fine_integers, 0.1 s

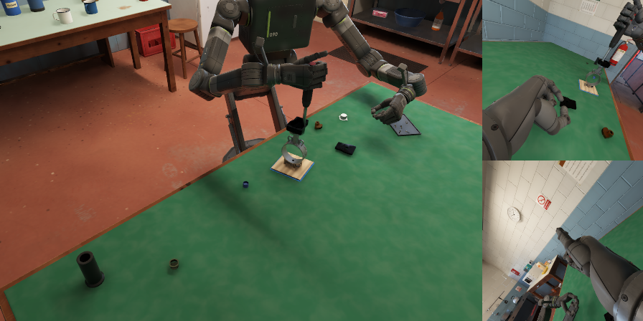R 582 -83 376, -15 98 9, 98 14 12, 0, tips 65 95 80, 22 48 76, 5 45 74, -11 43 73, -29 49 75. L 535 182 105, -26 -81 -52, -91 39 -14, 4, tips 18 -33 107, 18 -61 108, 6 -44 74, -10 -40 66, -22 -39 59. Base. Camera 1455 -642 835, -73 24 -64, 32 95 0
58195,-8345,37594,-9704,-12870,-12287,0,6523,9523,8014,2205,4806,7642,461,4466,7422,-1147,4282,7259,-2908,4911,7531,53472,18155,10517,11602,-19137,8175,404,1802,-3312,10679,1812,-6056,10823,643,-4375,7408,-984,-4022,6567,-2159,-3920,5916,0,0,0

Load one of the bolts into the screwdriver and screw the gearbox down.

58282,-8371,37224,-9715,-12805,-12265,37,6410,9583,8022,2213,4844,7443,461,4497,7142,-1159,4336,7014,-2909,4896,7469,52445,21988,9463,11855,-20897,6962,371,1802,-3318,10679,1811,-6043,10813,640,-4385,7428,-986,-4021,6578,-2142,-3922,5923,5,0,-1
